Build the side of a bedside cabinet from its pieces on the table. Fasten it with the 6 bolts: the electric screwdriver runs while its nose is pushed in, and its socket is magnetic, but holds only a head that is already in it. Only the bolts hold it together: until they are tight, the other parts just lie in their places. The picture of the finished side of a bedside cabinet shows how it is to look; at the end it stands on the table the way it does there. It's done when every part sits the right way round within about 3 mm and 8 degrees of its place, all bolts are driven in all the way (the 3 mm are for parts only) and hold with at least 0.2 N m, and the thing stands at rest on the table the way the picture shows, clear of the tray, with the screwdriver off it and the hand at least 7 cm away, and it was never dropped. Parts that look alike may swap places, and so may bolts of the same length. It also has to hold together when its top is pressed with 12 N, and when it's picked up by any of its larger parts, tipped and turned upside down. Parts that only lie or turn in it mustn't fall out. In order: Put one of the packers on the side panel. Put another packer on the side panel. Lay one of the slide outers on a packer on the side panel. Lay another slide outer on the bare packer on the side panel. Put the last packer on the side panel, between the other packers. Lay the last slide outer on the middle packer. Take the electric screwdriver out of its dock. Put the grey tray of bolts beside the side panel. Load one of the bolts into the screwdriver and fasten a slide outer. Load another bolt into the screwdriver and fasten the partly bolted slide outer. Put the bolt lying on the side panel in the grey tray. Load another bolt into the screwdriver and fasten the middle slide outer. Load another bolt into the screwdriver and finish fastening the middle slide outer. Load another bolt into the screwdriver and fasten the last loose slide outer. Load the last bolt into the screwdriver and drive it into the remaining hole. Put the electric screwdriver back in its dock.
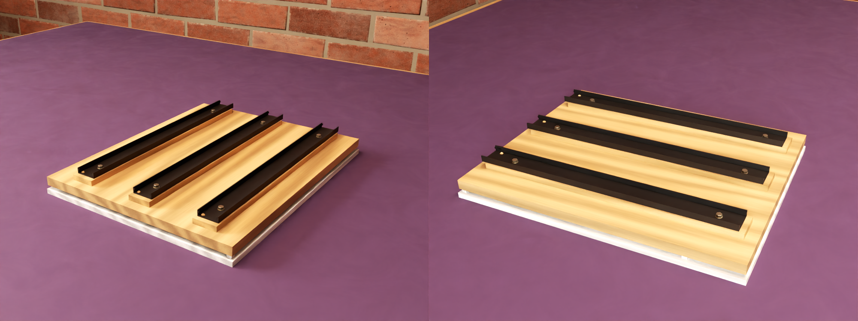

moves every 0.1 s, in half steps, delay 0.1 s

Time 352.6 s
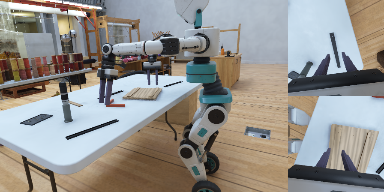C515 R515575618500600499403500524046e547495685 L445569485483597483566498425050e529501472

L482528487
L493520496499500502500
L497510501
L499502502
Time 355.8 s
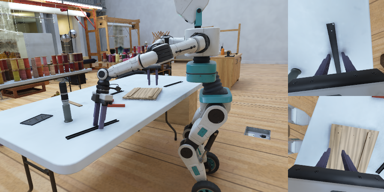C515 R515575618500600499403500524046e547494685 L437596479481597483568500426046e522509480

hold
hold
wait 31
R500500507 L498498499
R502500515 L500492500
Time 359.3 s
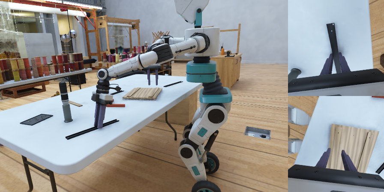C515 R515575618500600499403500524046e547494685 L437596479481597483568500426024e522509480

R507500530 L500478500
R515498544 L500466500
R520498559 L504458509502494501500
R521498569 L507454523506484501500
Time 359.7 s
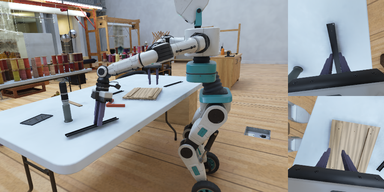C515 R517575624500600499403500524046e550494691 L437592479481597483568501426024e523508479

R524498573 L511458539508472502500
R525498574 L517462557512462503500
R521498569 L521466573515452502500
R518496560 L525468583517444503500
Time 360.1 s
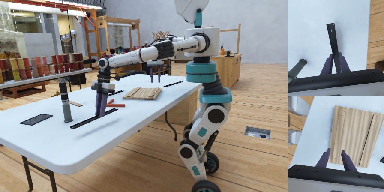C515 R522574640500600499403500524046e561494704 L440583488482597486581506442024e524505478

R515498544 L526472588517440503500
R510498530 L526472588518440501500
R506498518 L524472587518440501500
L524472587516438500500
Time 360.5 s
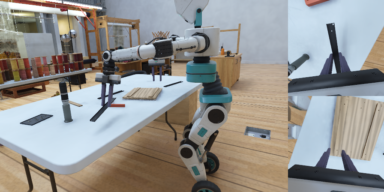C515 R525574650500600499403500524046e569494711 L446576506485598491598513484024e522503479

L526470588517438499500e481488519
Re498494499 L526470588515440498500
L524470587515438498500
L523472589515438498500
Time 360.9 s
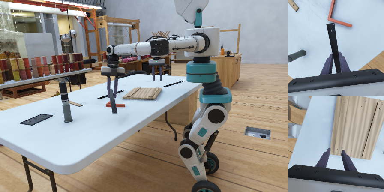C515 R525574651500600499403500524046e570493711 L452570526488599496594512532024e518501483

L524474587514438497500
L524472587512438496500
L526476588513438494500
L526484588511438493500
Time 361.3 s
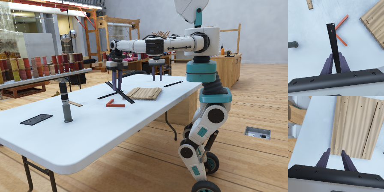C515 R525574651500600499403500524046e570493711 L458563545491600502569505573024e513500490

L527492591511438493500
L526498593511436493500
L527502591511436490500
L527504591511436490500
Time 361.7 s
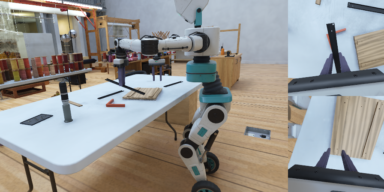C515 R525574651500600499403500524046e570493711 L464561566494600507527495596024e508500500

L527506591509436489500
L527506591510436487500
L526508593510436487500
L526508593508436486500e487502560
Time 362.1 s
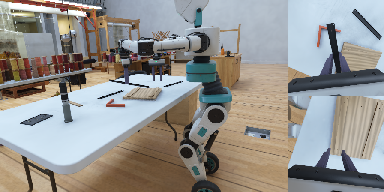C515 R525574651500600499403500524046e570493711 L470562587498599512477488597024e504502512

L526506593507436485500
L526504593507436485500
L526506593506436483500
L526506593506436483500
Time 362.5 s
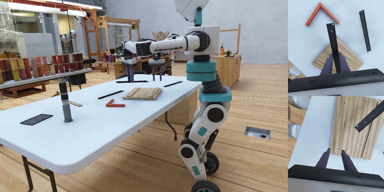C515 R525574651500600499403500524046e569492711 L476564608502598517433488573024e501503526

L525510585505442484500
L521514573504450486500
L515518556504460489500
L511522537502474492500
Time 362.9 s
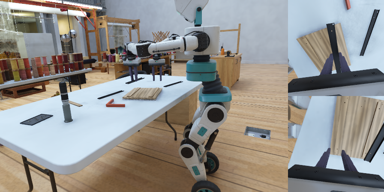C515 R525574651500600499403500524046e569492711 L481567629506597523406498533024e502506543

L505522519503486495500
L501518505
L500510500
hold
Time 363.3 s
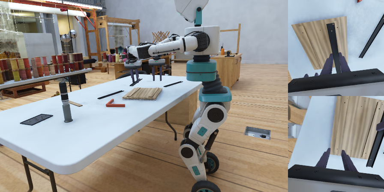C515 R525574651500600499403500524046e569492711 L482571633506597525403500524024e502509544

hold
hold
hold
L500500500
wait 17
L498504499
L496512500
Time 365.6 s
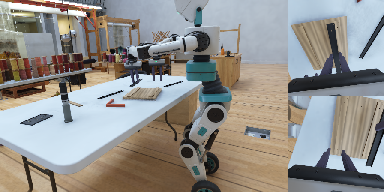C515 R525574651500600499403500524046e569492711 L482571633506597525403500524024e502509544

L492522502
L488530504
L485536505
L484538504498500499500
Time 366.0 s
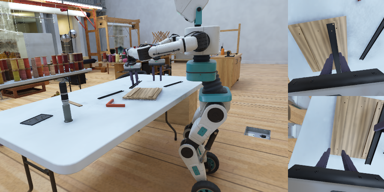C515 R525574651500600499403500524046e569492711 L480576633507597525403501524024e503511545

L485536505
L488534504
L492528502
L495522501
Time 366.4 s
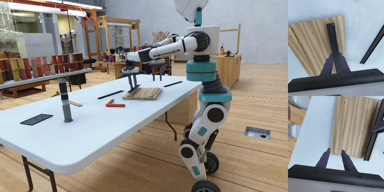C515 R525574651500600499403500524046e569492711 L477584634508597524403502524024e504514549

L497514501
L500508500
L500506500
hold
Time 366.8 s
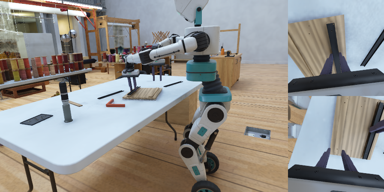C515 R525574651500600499403500524046e569492711 L477588634507597524403501524024e505516550

L500502500
L501502498
hold
hold
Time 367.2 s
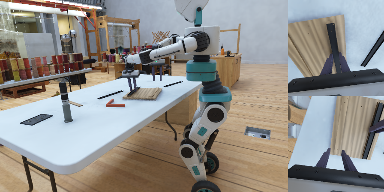C515 R525574651500600499403500524046e569492711 L476589634507597524403501524024e505516550

L501500503
hold
L499502502
hold
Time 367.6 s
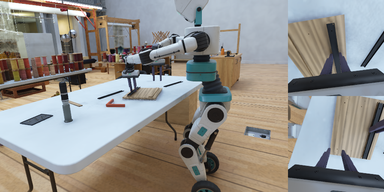C515 R525574651500600499403500524046e569492711 L476589634507597524403501524024e505516550

L500502500
L501502498
hold
L502502501
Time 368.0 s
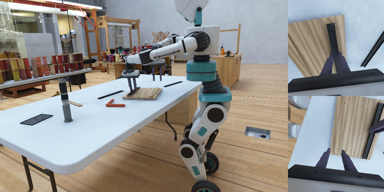C515 R525574651500600499403500524046e569492711 L476589634507597524403501524024e505517550

hold
L500504500
hold
L500504500
hold
hold
hold
L500504500500500500522
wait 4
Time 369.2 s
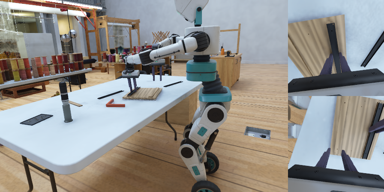C515 R525574651500600499403500524046e569492711 L477589634507597524403501524036e505517550

hold
L500498500
L500492500
L500482500
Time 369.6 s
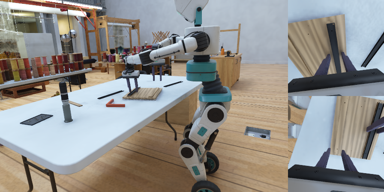C515 R525574651500600499403500524046e569492711 L477589634507597524403501524046e505517550

L500472500
L500462500
L499454502
L499452502
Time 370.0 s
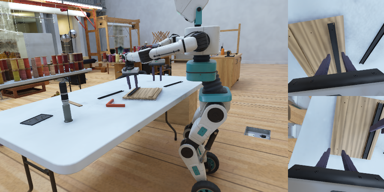C515 R525574651500600499403500524046e569492711 L476582634507597524403501524046e504514549

L500456500
L500464500
L500476500
L500486500
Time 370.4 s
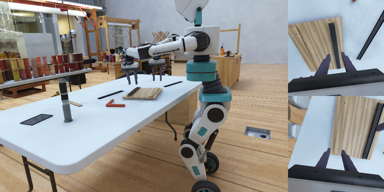C515 R525574651500600499403500524046e569492711 L476573635507597524403501524046e503509549

hold
L500498500
hold
hold
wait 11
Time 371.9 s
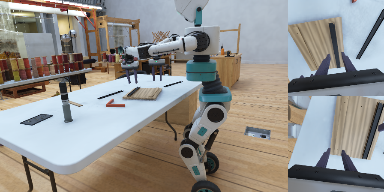C515 R525574651500600499403500524046e569492711 L476572634507597524403501524046e503508549

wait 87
L499500490498500499500
L500500477498498499500
L495498457497494501500
L492498439496490500500
L491498422495486497500
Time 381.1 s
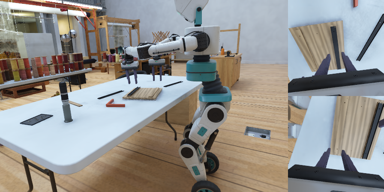C515 R525574651500600499403500524046e570492711 L476572629507597523403501522046e502508544

L489498409495486497504
L489498402495486497500
L490498400493484496500
L491498403492484498500
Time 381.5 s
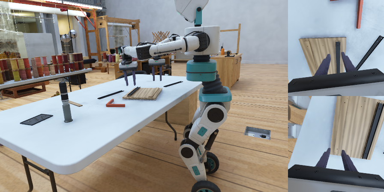C515 R525574651500600499403500524046e570492711 L474571610505598520401503511046e502508527

L491498403492486498500
L490496400494486499500
L489496402494484499500
L491496403492484498500
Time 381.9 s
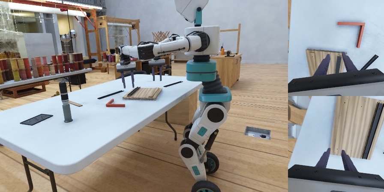C515 R525574651500600499403500524046e570492711 L471571588504599516400504499050e505507510

L491496403493486496503
L488496404494486499500
L491496403494484499500
L491496403494484499500
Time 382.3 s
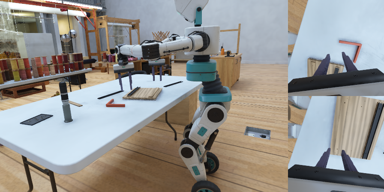C515 R525574651500600499403500524046e570492711 L469570567504599512401505487050e510506496

L491496403494486499496
L491496403494484499500
L490496405493484500496
L488496404493484500500
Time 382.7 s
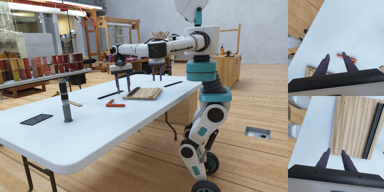C515 R525574651500600499403500524046e570492711 L467569545503600509403505475050e518504484

L488496404495484501500
L489496402495486501500
L489498402493486500500
L491498403493484500500e526488476
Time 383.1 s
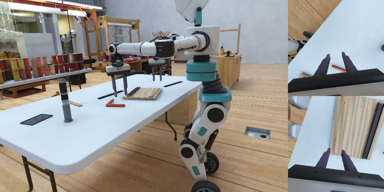C515 R525574651500600499403500524046e570492711 L464568523502600505407503463049e525503476

L490498405495484501500
L490496412495486501500
L493496423496488500500
L494496445497490501500
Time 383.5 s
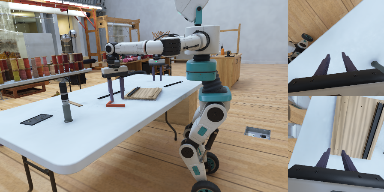C515 R525574651500600499403500524046e569492711 L462567500501600501412501452049e532501471

L494498464497494501500
L497500482
L499500495
hold
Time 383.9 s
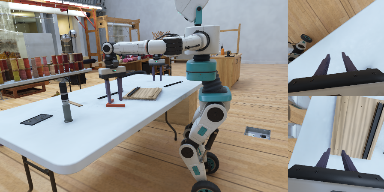C515 R525574651500600499403500524046e569492711 L461567494501600500414501448049e532501470

hold
L500500500
hold
R502500501 L498500503 B499500496
R504500505500502500500 L494500510 B499500490
R509500512500504500500 L489498519500504500500 B499500484
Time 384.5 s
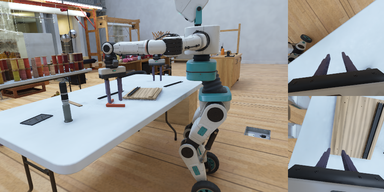C515 R526574651500600499403500525046e570492711 L460567494501600499414501449049e532501471

R510500515500504500500 L484500526500506500500 B498500478
R512500514500504500500 L485500528500504500500 B497500472
R515500514500506500500 L485498528499504502500 B497500466
R515500514500506500500 L486498531499506502500 B496500460
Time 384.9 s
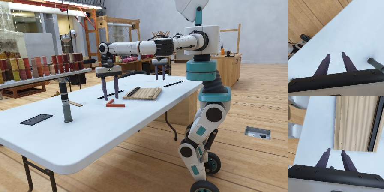C515 R534574659500600499406500534046e583492715 L453567509501600499410501457049e522501479

R512500514500506500500 L488500532500506500500 B495500454
R513500513500504500500 L490500529500506500500 B495500449
R514500511500504500500 L491500527 B495501444
R514500508500504500500 L492500525500504500500 B495501440
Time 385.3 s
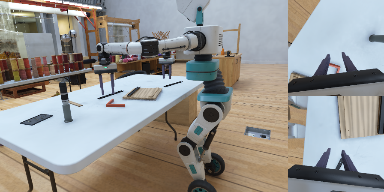C515 R550574671500600499414500550046e607492718 L443567538501600499403500474049e506502496

R514500508500504500500 L494500525500504500500 B494500436
R514500508500504500500 L497500524499504502500 B493500432
R515500507500504500500 L500498523499504502500 B493500428
R512500503500504500500 L499500521502504501500 B493501425
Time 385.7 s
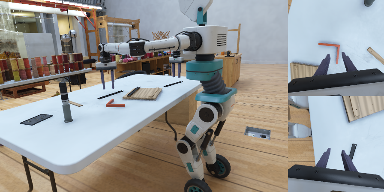C515 R573574681499600499427500569046e640492715 L439567576500600498400500497049e491502522

R510500503 L499502518 B493501423
R508500502500502500500 L501500514500502500500e497492512 B493501421
R508500502 L503498514 B492500419
R509502501498502499500 L504500512500502500500 B492500418
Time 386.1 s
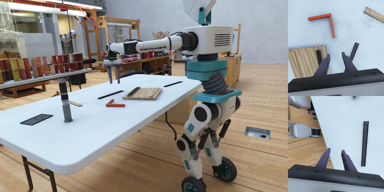C515 R602574686499600499448500585046e675493702 L445567619500600499403501523049e481502553

R507500500 L503502507500502500500 B492501417
R503500499501502498500 L500500504 B492501417
B492501417
B493500418
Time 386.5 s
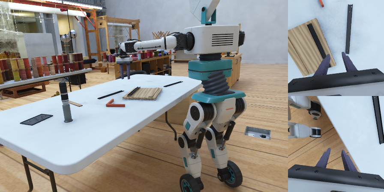C515 R632574682499600499473500596046e706493679 L463567660500600498412501548049e481501587

L499500497 B493500419
R496500502 L498500496 B493501421
R495500501500498500500 L495500492 B492501424
R492500502 L492500490502498501500 B493500427
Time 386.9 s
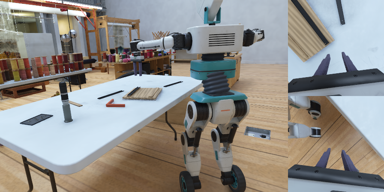C515 R658574672499600500498500600046e729493651 L489567692500600498427501568049e488501617

R493500503500498500500 L490500489 B493500429
R492500505500498500500 L489500491500498500500 B494501432
R490498505500496500500 L487500490500498500500 B494501437
R489498507 L483500490500496500500 B494500441
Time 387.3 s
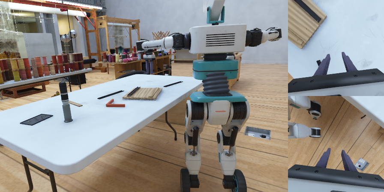C515 R677574659499600500518500598046e742493623 L516567713499600499443500582049e499501640

R489500507500496500500 L481500489500496500500 B495500446
R489500507500496500500 L480500486500496500500 B496500451
R488500512500496500500 L477502488500496500500 B496500456
R488500512500496500500 L475500487500496500500 B496500461
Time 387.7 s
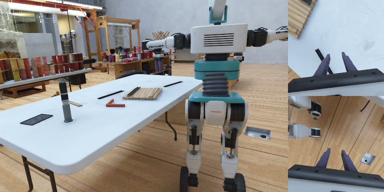C515 R688574647499600500532500595046e747493601 L536567724499600499455500589049e509501654

R487500511500496500500 L475498487501496498500 B497500467
R486500512500494500500 L472500488501494498500 B498500473
R486500515500494500500 L471502487500494500500 B498500479
R486500515500496500500 L469500486500494500500 B498500486
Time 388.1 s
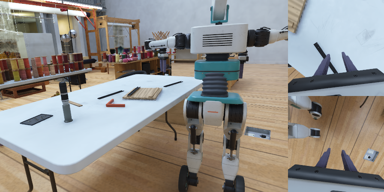C515 R693574641499600500538500593046e748493590 L547567728499600500461500592049e514501660

R485500514500494500500 L469500486500494500500 B499500492
R485500514500494500500 L469500486500494500500
R487500513500496500500 L472500488
R492500509500496500500 L482500491500498500500
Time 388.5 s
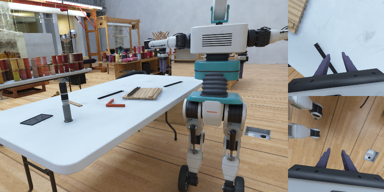C515 R692574641499600500537500593046e746493590 L544567727499600500460500592049e512500659

R497500505 L491500495
L495500497498498499500
R499500502
hold
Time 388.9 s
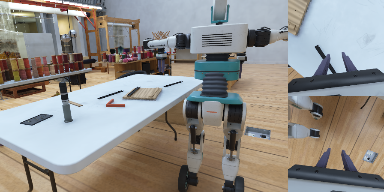C515 R691574643499600500535501594046e745493592 L541567725499600499459500591049e510500657

hold
hold
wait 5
B497500499
R501500498 L502500501 B490500497
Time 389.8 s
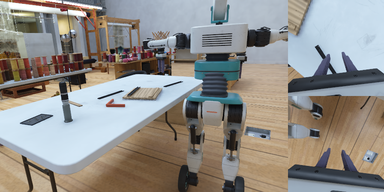C515 R690574643499600500535501594046e745493592 L541567725499600499458501591049e510500657

R502500497 L506498501 B479500495
R504498493500502500500 L511498502500502500500 B468500492
R505498491 L512498503 B458500489
R505498491500502500500 L513498506500502500500 B450501487
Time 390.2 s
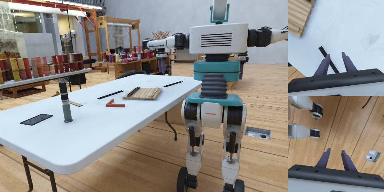C515 R688574631498600500538501593046e742493582 L542567718499600499461501592049e509500652

R504500493 L511498504500502500500 B444501485
R503500495501502498500 L508500502501502498500 B439501484
R505500496 L508500502503502499500 B436501483
R505498496500502500500 L506500501 B435501483
